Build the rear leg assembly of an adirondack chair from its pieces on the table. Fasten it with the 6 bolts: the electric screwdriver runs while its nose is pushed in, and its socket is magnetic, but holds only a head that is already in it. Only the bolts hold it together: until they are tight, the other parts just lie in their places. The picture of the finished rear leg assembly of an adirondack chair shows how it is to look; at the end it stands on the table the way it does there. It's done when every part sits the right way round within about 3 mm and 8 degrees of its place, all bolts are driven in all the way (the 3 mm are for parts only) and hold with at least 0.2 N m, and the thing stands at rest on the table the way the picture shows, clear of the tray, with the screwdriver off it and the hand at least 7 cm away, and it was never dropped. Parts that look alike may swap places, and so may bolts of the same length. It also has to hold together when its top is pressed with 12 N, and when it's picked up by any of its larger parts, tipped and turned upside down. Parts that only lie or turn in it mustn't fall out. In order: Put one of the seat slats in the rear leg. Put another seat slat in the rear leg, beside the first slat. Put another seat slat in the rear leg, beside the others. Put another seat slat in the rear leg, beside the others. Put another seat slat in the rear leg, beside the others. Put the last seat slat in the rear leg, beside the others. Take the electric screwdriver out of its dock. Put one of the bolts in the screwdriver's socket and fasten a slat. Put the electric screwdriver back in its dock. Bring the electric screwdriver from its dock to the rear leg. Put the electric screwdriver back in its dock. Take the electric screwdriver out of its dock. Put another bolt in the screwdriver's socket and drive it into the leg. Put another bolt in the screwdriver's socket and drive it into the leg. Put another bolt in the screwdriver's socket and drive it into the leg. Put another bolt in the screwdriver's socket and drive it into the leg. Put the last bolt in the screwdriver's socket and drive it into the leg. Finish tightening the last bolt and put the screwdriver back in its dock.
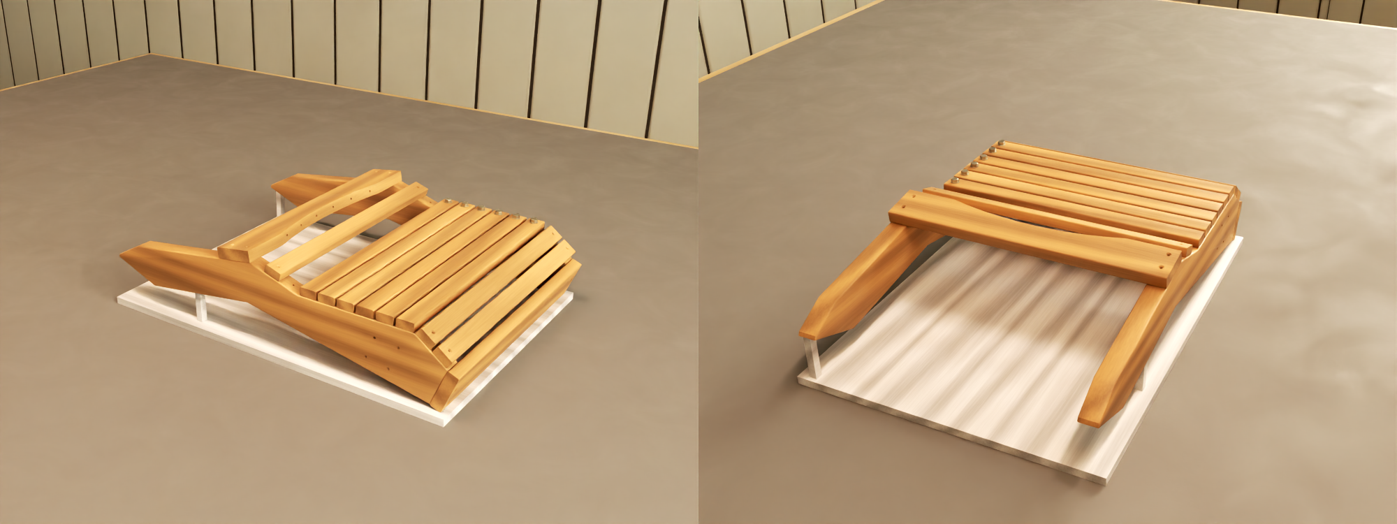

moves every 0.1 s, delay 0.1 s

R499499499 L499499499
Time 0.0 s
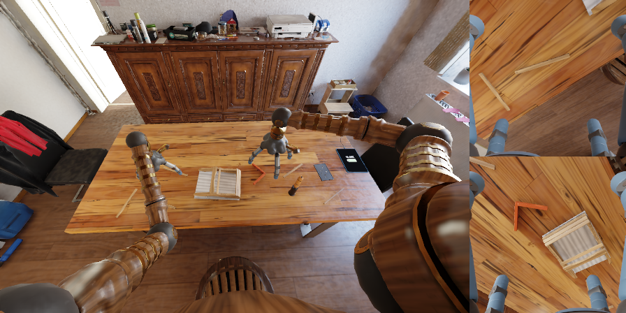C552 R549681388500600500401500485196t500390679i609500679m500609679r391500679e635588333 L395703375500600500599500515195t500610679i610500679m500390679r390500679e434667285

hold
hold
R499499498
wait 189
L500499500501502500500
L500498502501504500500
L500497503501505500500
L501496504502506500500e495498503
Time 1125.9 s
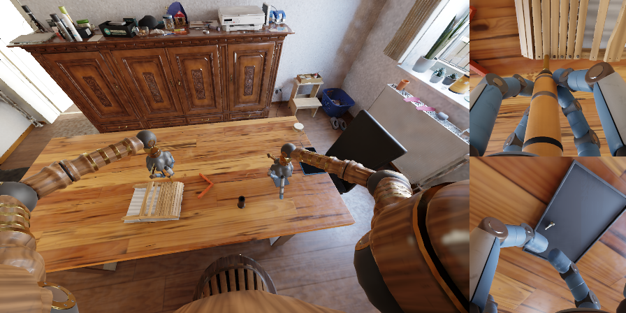C552 R572740393500600499600500496009t500486663i646500657m500514663r356500659e630626318 L402705380500600502433501425018t500523678i518483675m491485674r485508675e352605292

Lr509494495
Li485521492m506507496
Lm505506497r508497496
Lm504506497
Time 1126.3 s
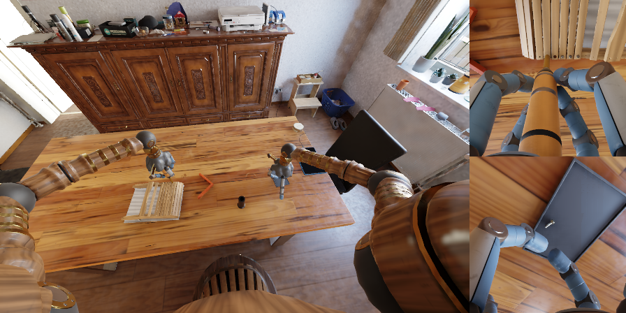C552 R572740393500600500600500496009t500486663i646500657m500514663r356500659e630626318 L402705380500600502433502426020t500524678i521486677m494484675r485505675e351605292

hold
Li484520492m504505498
Li484521492r507498496
Lt501486493m504504498
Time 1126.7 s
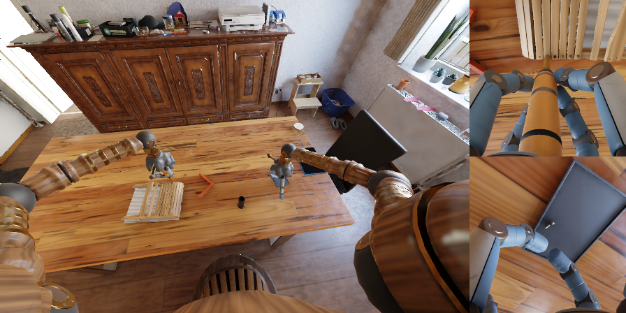C552 R572740393500600499600500496009t500486663i646500657m500514663r356500659e630626317 L403705380500600502433502426020t500524678i521486676m494484675r485506675e351605292

Lm503504498
Lt501486492i483521491m503503498
Lt501486492i483522491r507498496
Lt501485492m503502499
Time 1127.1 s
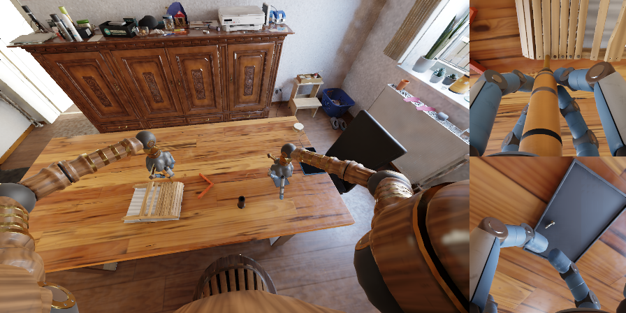C552 R572740393500600499600500496009t500486663i646500657m500514663r356500659e630626318 L403705380501600502433502426020t500524679i521487676m494485675r485506675e351605292

Lt501485492r507499496
Lt501485492m502502499
Lt501485491
Lt501485492m502501500
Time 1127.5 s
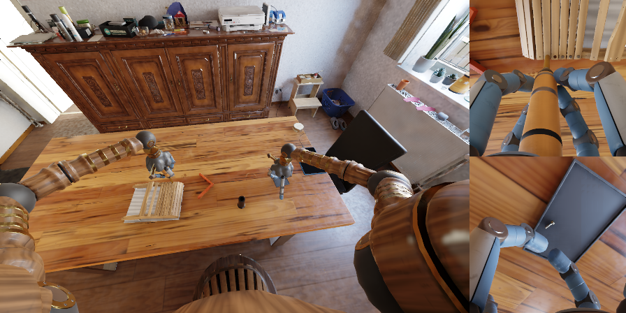C552 R572740393500600499600500496009t500486663i646500657m500514663r356500659e630626318 L403705380501600502433502426020t500524679i521487676m494484675r485506675e351605292

Lt501485492r506500497
Lt501485492
Lt501485492
Lt501485491i483521491m501501499
